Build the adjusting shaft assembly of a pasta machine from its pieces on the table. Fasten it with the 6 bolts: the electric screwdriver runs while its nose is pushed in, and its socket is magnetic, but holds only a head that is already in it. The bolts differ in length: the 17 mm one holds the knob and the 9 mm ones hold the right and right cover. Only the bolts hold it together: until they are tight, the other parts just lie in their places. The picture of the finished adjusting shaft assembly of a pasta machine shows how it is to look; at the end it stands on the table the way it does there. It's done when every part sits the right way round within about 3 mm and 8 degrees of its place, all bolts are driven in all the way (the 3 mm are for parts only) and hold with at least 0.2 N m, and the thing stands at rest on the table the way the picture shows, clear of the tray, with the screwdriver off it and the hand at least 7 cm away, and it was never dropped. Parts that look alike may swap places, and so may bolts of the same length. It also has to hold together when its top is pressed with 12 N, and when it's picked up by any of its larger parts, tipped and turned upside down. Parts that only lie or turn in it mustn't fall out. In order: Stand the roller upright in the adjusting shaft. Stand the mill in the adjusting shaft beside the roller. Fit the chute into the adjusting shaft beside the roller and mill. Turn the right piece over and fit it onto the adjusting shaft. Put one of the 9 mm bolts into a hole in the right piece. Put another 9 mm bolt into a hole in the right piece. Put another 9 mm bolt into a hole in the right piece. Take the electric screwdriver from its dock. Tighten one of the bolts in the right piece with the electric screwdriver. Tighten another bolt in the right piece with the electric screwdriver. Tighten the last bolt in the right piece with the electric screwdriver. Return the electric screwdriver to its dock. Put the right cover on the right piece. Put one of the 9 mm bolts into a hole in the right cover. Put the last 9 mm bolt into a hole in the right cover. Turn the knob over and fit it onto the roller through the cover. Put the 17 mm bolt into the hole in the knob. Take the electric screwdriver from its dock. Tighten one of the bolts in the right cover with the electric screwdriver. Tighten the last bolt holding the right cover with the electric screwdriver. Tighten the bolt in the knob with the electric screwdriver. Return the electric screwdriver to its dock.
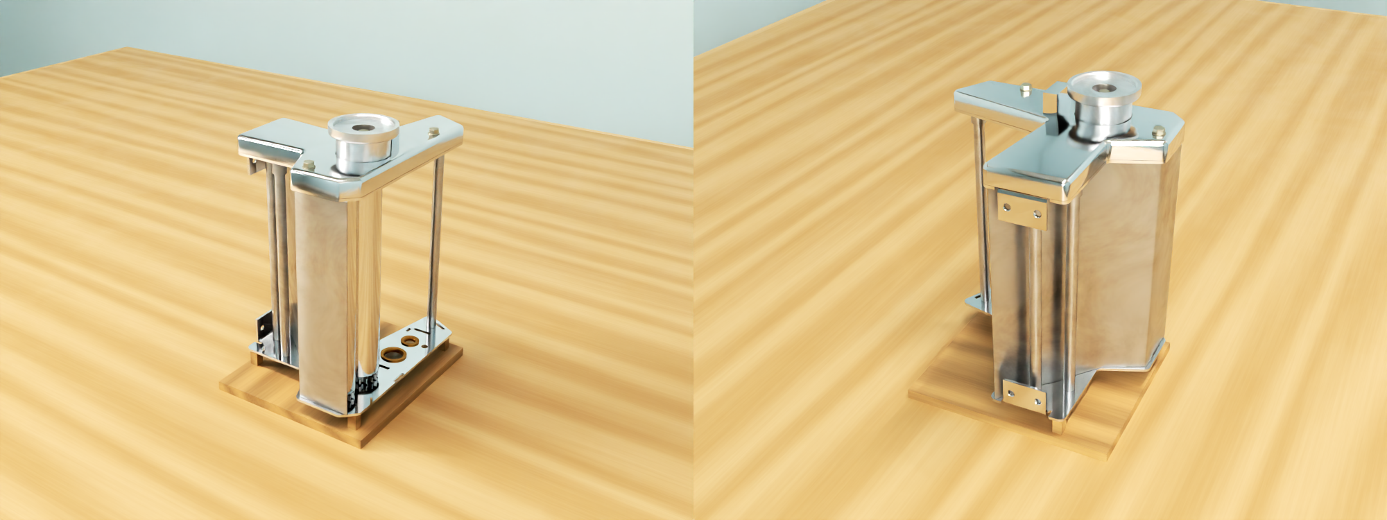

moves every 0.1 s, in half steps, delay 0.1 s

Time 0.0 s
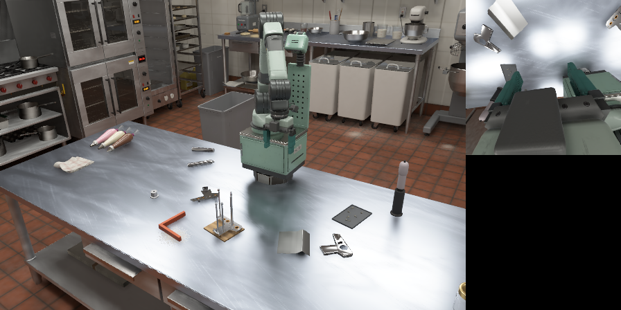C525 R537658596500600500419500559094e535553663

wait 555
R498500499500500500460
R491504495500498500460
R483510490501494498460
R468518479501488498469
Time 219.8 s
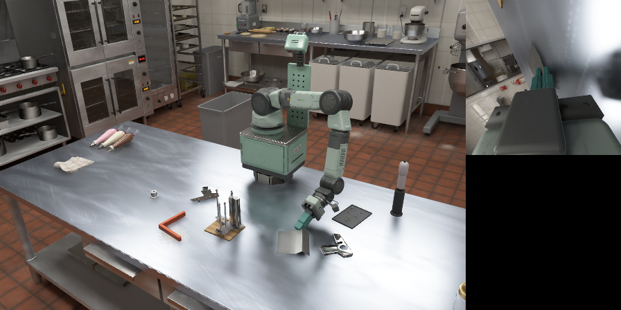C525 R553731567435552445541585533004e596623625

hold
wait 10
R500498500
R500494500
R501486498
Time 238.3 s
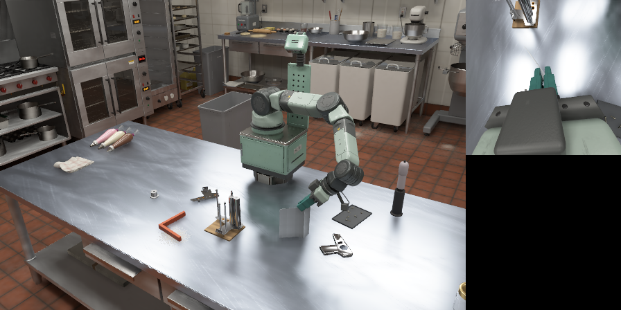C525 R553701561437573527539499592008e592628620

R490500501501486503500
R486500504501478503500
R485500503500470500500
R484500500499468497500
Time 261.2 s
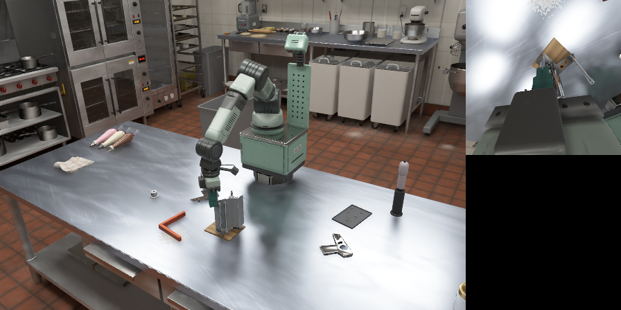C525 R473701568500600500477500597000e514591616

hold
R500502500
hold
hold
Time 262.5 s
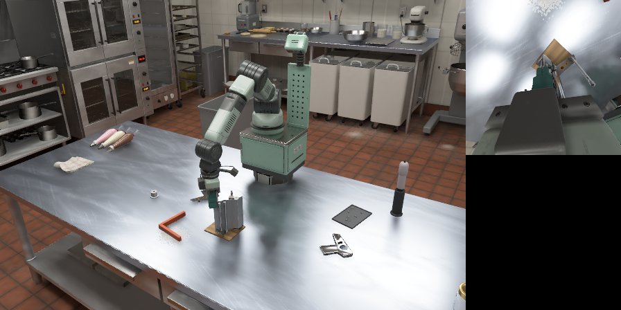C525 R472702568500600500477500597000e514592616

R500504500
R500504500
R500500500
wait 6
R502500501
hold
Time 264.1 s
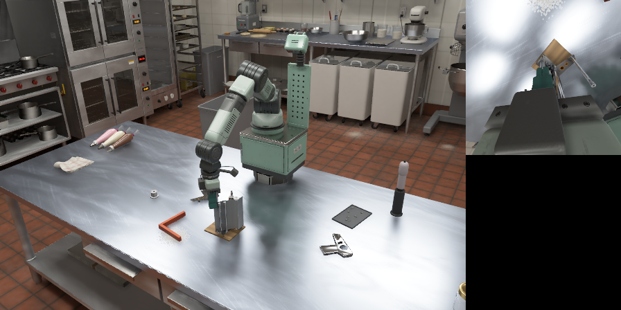C525 R473703568500600500477500597000e514592616

hold
R501500498500500500500
hold
hold
hold
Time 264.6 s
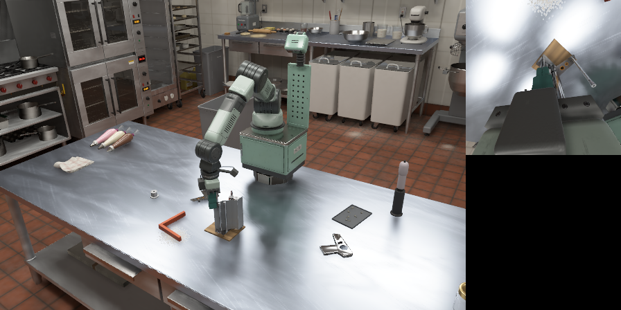C525 R473703568500600500477500597000e514592616

hold
R502502501
R500500500
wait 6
R499500502
hold
hold
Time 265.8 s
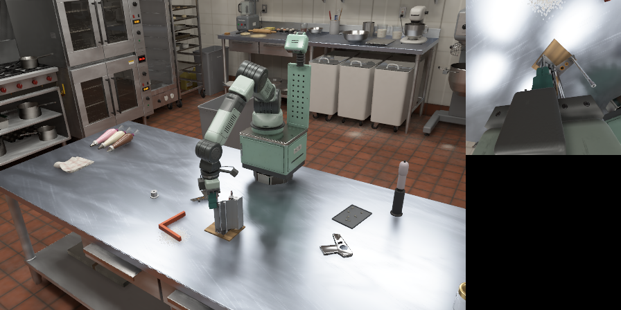C525 R472703568500600500477500597000e514592616

hold
R498500499
R499502497
R501500498
hold
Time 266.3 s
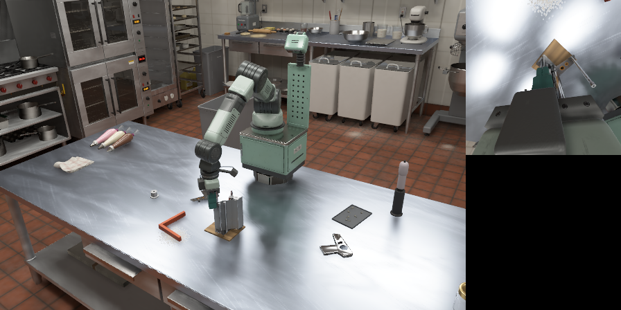C525 R472703568500600500477500597000e513592616

R503500499
R502500501
R501500503
hold
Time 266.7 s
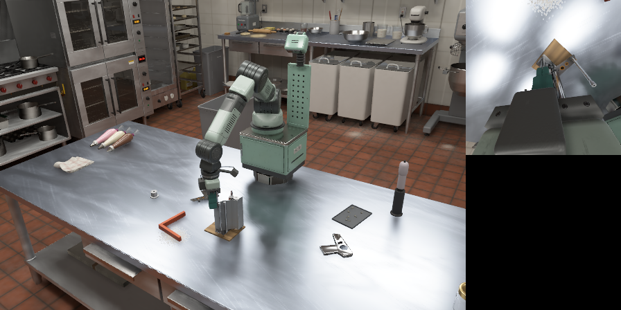C525 R473703568500600500477500597000e514592616

R499502502
hold
R497500501
R500500500
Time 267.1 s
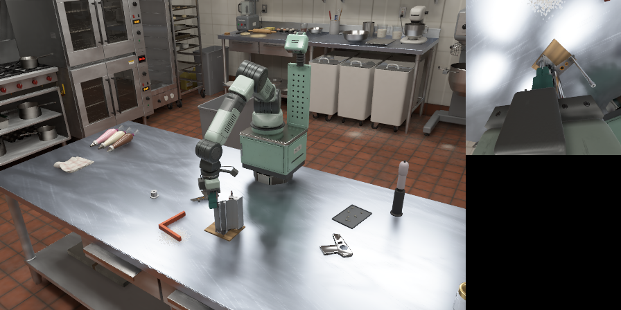C525 R473703568500600500477500597000e514592616

hold
R501500498
hold
hold
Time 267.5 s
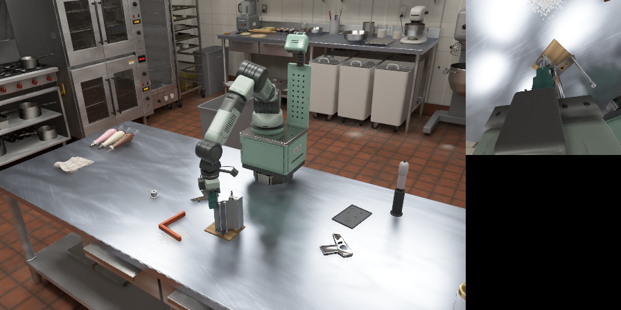C525 R473703568500600500477500597000e514592616

R500500500e468490516
hold
R500500500
hold
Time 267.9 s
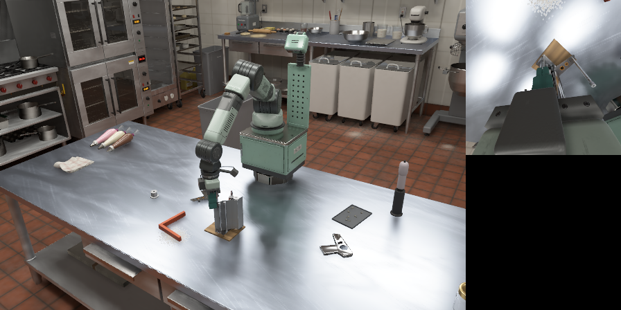C525 R473703568500600500477500597000e510591618

R503500499
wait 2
R502500501
R501500503
hold
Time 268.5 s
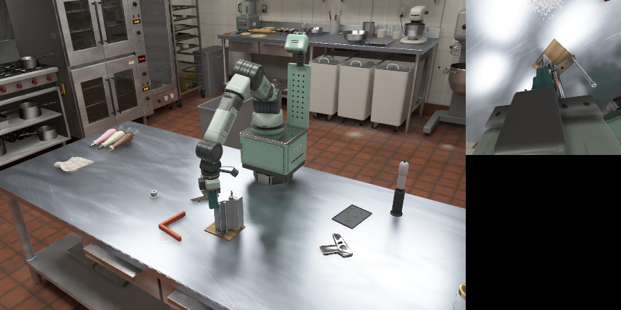C525 R473703568499600500477500597000e510590618

hold
R499502502
hold
R498502499
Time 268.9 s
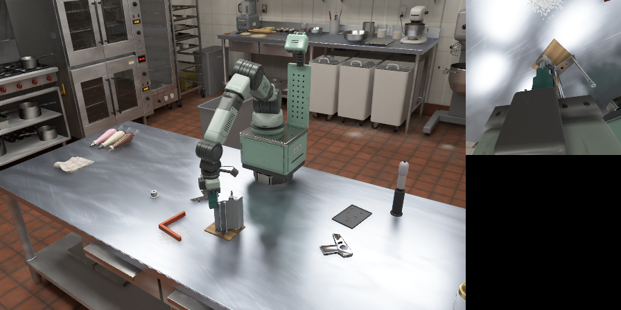C525 R473703568500600500477500597000e510590618

R499500497
R501500498
hold
R502500501
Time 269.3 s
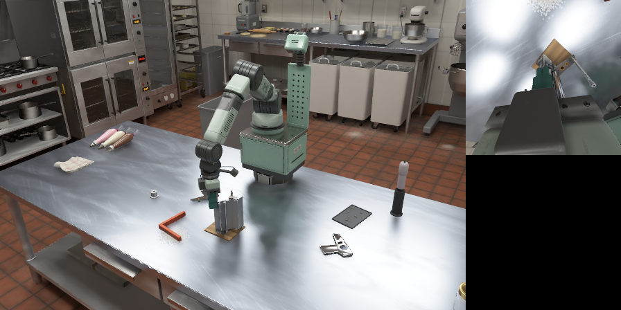C525 R473703568500600500477500597000e510591618

hold
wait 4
R500500500
R498500499
hold
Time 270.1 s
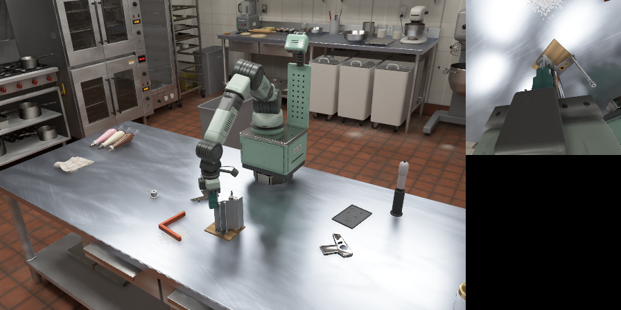C525 R473703568499600500477500597000e510590618

R499502502
R499500502
R497500501
hold
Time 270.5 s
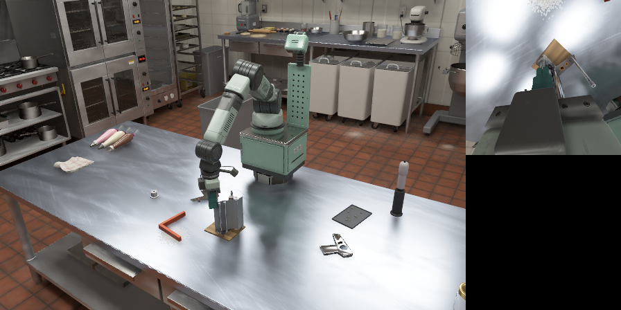C525 R473703568500600500477500597000e510590618

hold
R498500499
R499500497
hold
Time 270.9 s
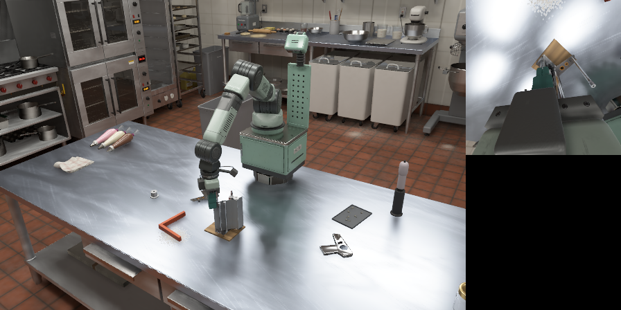C525 R472703568500600500477500597000e509591618

R501500498
hold
R502500501
hold
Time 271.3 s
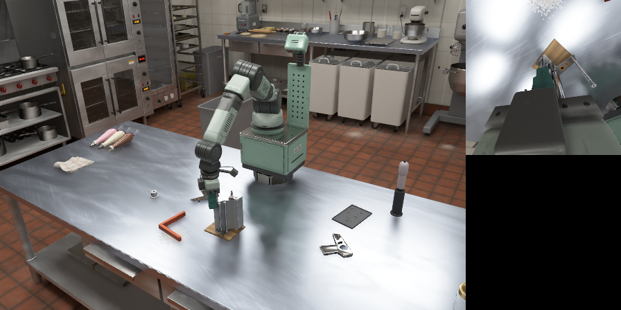C525 R472703568500600500477500597000e510591618

R500500500
hold
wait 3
Re484496507
R499500502
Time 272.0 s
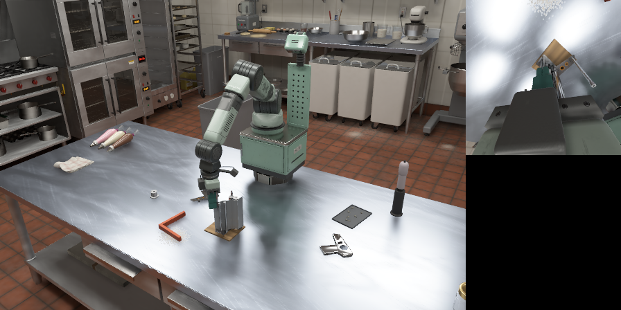C525 R473703568500600500477500597000e510591618

R501500503
R503500502
hold
R500502500
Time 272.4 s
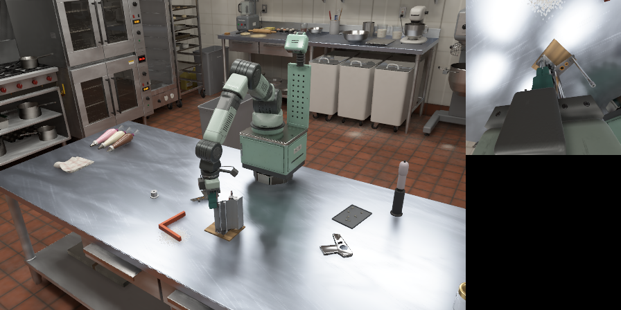C525 R473703568500600500477500597000e508590619

R501502498
hold
R504502498
R503500499
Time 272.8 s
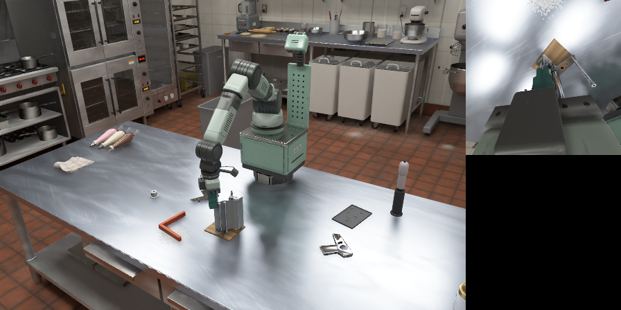C525 R473703568500600500477500597000e508590619

R504500500
R503500502
hold
R501502503
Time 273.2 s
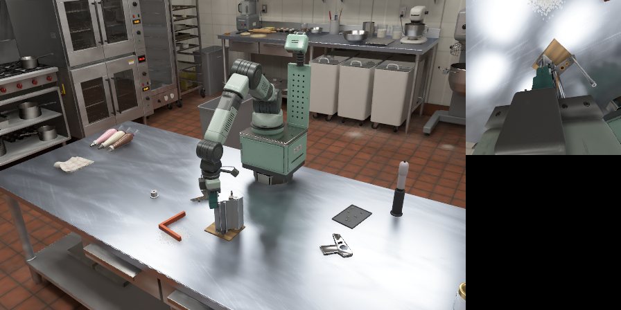C525 R473703568499600500477500597000e509590619

R501500503
hold
hold
R501500498
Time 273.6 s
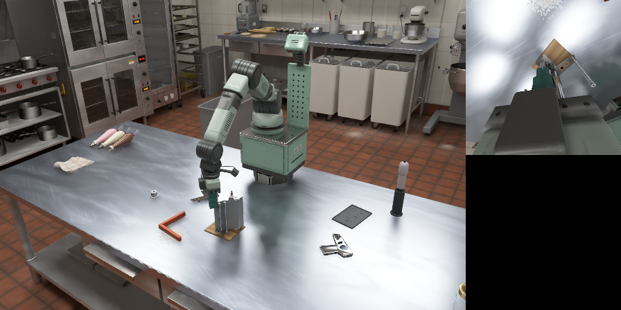C525 R473703568499600499477500597000e508590619

hold
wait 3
R500500500
R497500498
R494500499
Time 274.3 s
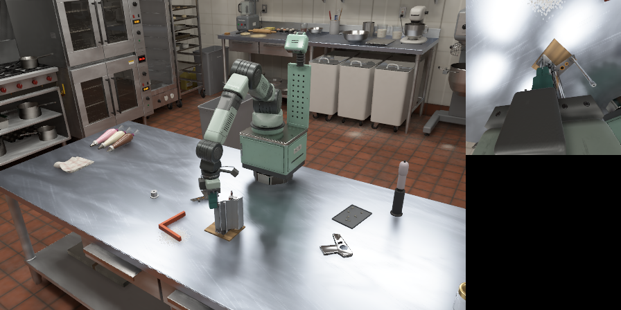C525 R473703568499600500477500597000e508590619

R495502497
R497500498
R498500499
R499500502
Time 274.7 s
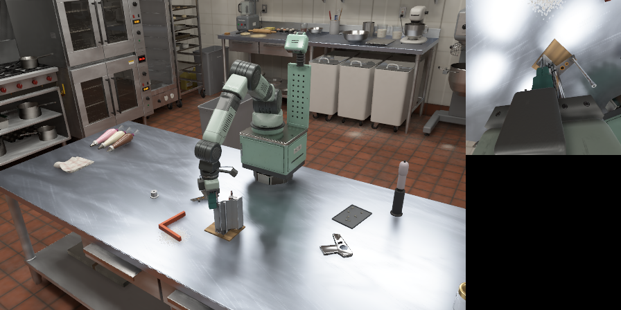C525 R472703568501600500477500597000e507591618

hold
R498500503
hold
R497500501
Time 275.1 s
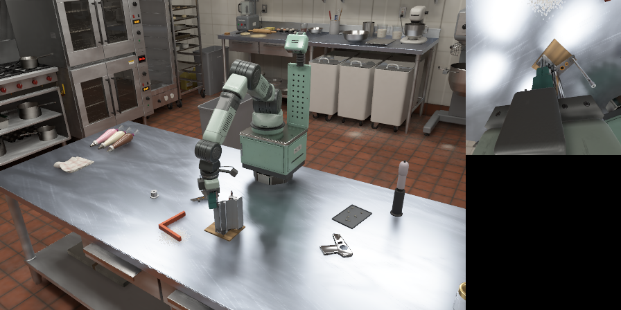C525 R472703568500600500477500597000e507590619

hold
R497500498
hold
hold
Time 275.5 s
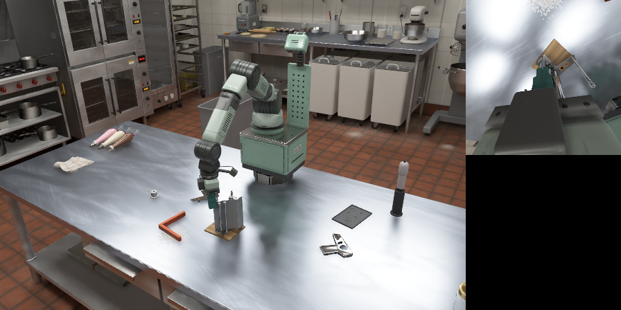C525 R472703568501600500477500597000e507590619

R498500499
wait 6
R500500500
R503500499
R504500500
R503500502
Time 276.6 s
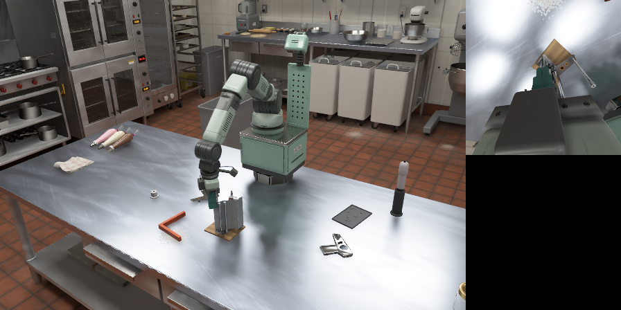C525 R472703568500600500477500597000e507590619

R501500503
R499500502
hold
R498500499
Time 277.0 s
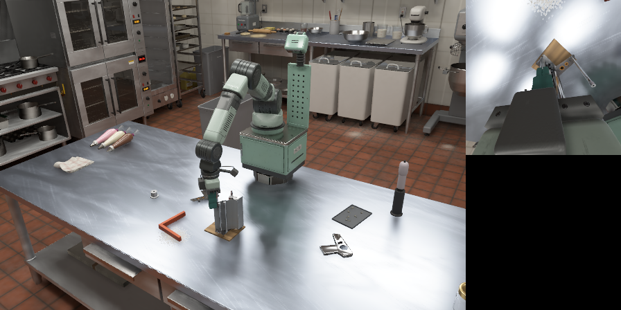C525 R473703568500600500477500597000e508590619

R498502499
R499502497
hold
R501500498
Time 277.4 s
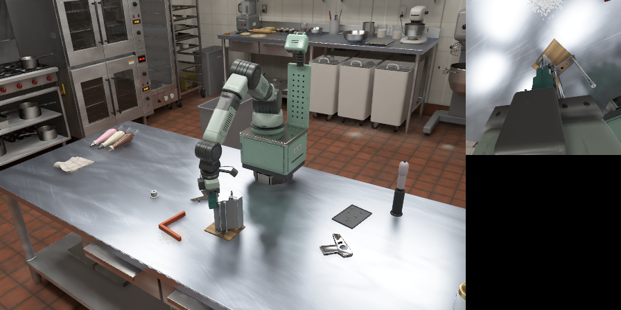C525 R472703568500600500477500597000e508590619

hold
R503500499
R502500501
hold
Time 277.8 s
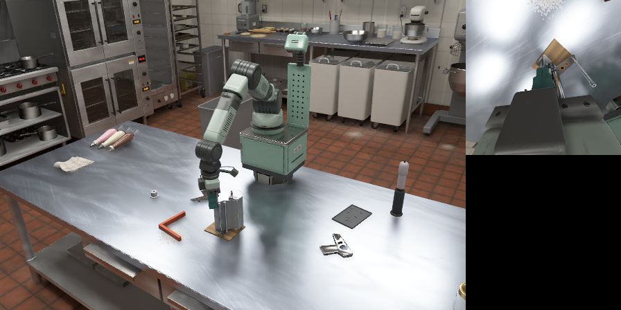C525 R473703568500600500477500597000e508590619

R499500502
hold
hold
hold
Re491500504
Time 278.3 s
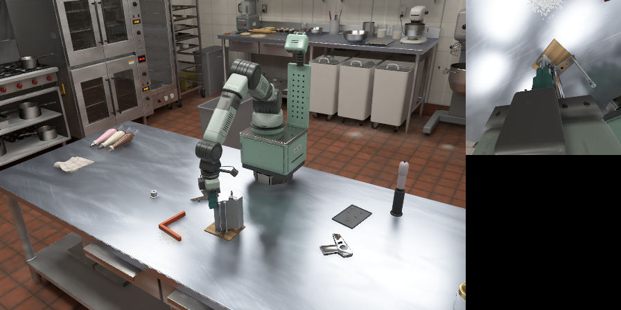C525 R473703568500600500477500597000e508590619

hold
hold
R501500503
hold
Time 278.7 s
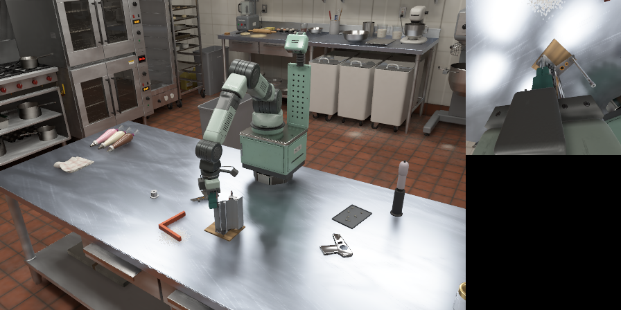C525 R473703568500600500477500597000e507590619

R500500500
R499502497
hold
R501500498
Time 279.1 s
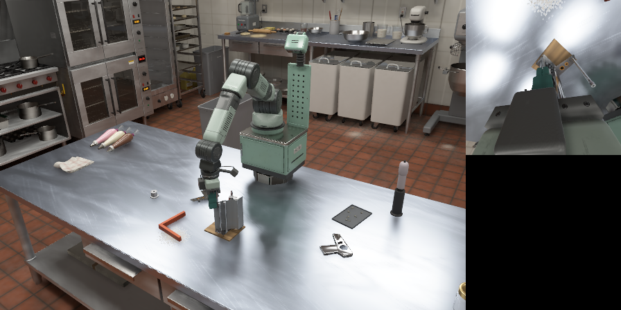C525 R473703568500600500477500597000e507590619

hold
R503500499
hold
R502500501
